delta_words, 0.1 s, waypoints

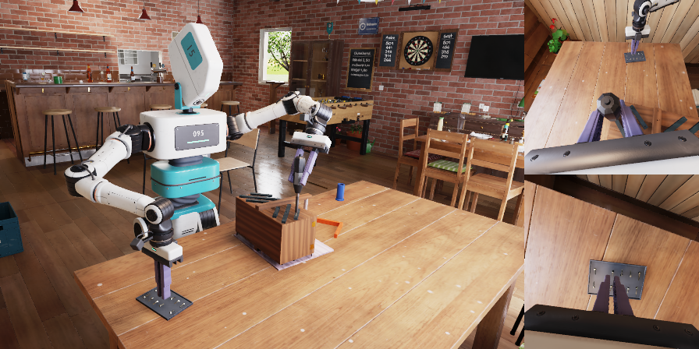R -264 653 907, 0 100 0, -78 0 62, 9. L 133 373 1161, -32 82 -47, -83 0 56, 34. Base. Camera 1457, 1 30 96, 100 -4 0

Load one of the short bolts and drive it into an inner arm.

R left 1 down 9 away 1 ccw 3 open 1 L down 2 cw 1 close 10 B500500500
